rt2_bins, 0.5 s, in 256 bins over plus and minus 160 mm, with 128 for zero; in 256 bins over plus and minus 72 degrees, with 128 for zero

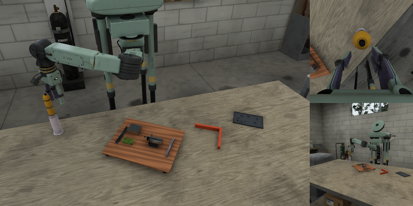R 416 -404 181, -1 0 -100, -81 -59 0, 56. Base. Camera 1392 -207 779, -78 22 -58, 28 96 -1

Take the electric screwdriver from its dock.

0 145 102 122 128 128 128 137 128 128 128
